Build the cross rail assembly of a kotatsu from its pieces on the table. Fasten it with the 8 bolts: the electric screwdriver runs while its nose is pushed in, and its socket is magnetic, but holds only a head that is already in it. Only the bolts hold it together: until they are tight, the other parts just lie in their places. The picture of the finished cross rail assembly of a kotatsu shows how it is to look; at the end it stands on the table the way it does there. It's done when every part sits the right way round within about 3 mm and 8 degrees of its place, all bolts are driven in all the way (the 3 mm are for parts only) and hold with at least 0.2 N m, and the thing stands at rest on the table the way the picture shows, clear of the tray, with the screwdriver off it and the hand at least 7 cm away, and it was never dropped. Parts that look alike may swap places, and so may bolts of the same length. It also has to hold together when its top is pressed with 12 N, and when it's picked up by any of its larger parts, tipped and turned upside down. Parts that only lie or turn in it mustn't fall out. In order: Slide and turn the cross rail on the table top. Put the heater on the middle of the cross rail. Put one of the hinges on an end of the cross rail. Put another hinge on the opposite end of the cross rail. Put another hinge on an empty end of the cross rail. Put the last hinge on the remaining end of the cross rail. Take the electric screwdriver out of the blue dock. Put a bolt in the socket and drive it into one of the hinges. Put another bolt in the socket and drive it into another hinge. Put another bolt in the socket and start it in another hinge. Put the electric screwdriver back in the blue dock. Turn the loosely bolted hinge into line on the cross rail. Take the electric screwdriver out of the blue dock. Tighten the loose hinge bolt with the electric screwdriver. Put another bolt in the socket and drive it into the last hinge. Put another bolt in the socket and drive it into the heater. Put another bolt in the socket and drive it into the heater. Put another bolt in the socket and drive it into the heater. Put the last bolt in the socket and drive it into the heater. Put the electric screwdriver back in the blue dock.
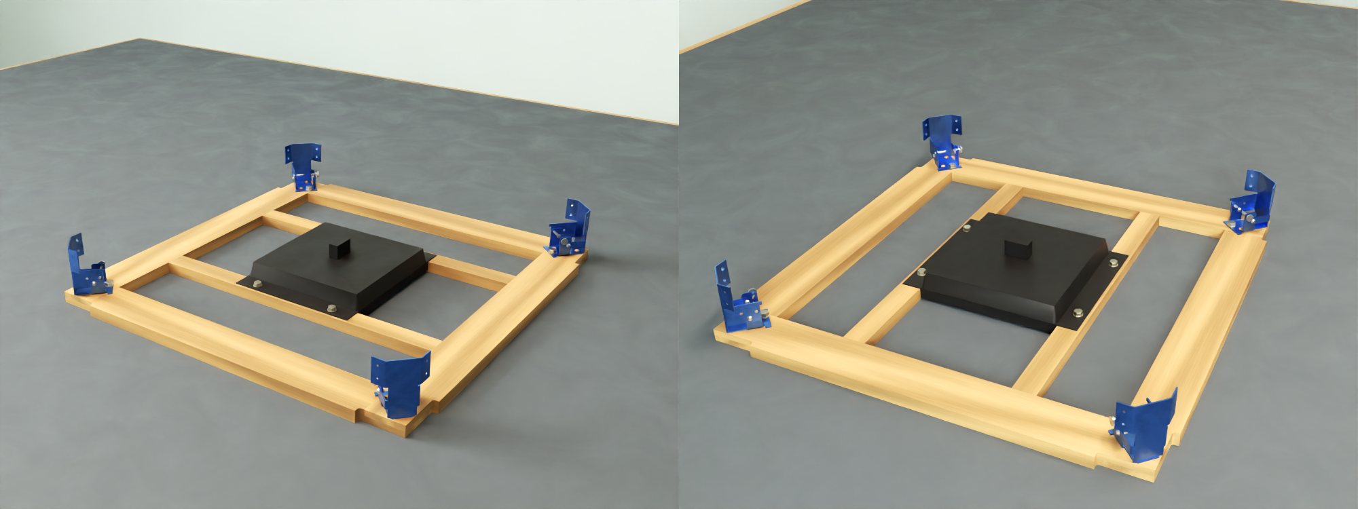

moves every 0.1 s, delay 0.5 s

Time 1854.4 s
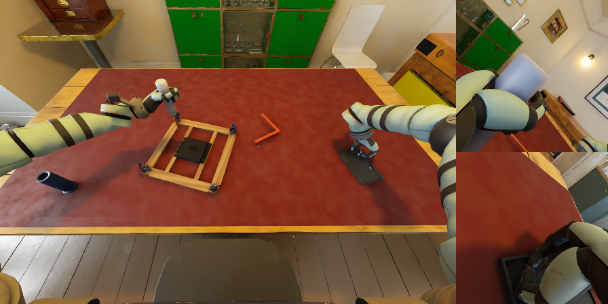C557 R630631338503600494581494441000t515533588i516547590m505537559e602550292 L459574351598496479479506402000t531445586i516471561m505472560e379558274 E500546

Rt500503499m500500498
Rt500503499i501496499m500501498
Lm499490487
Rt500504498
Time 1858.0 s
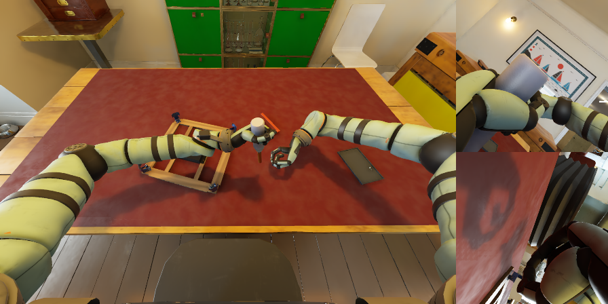C557 R534618323409540510493507401000t515535590i516545591m505538553e604562287 L525572307572483433437523426000t530445585i516471561m504472560e412579292 E500546

hold
Lt498495497
hold
hold
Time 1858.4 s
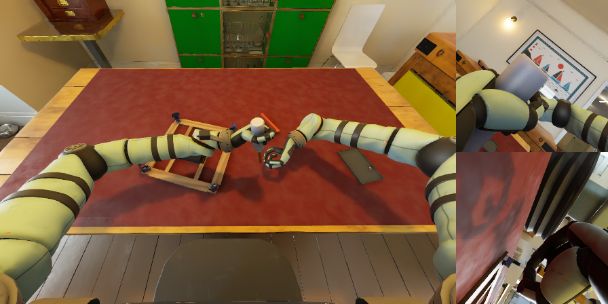C557 R531616322408537512489505401000t515535590i516545591m505538553e604562287 L525572307572483433437523426000t530445585i516471561m504472560e412579292 E500546

hold
Lm500490487
hold
hold
hold
Lm499490487
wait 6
Lm500490487
hold
hold
Lt499495497
Lm501490487
hold
hold
hold
Li501491484
hold
Lm500490487
hold
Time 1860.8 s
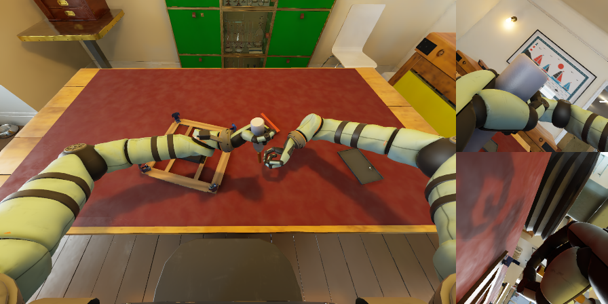C557 R531616322408537512489505401000t515535590i516545591m505538553e604562287 L525572307572483433437523426000t531445585i516471561m505472560e412579292 E500546

hold
Lt498495497
hold
Lm499490487
hold
hold
Lt498495497
hold
hold
hold
Lt498495497i502492484
Rt502504498 Lm501490487
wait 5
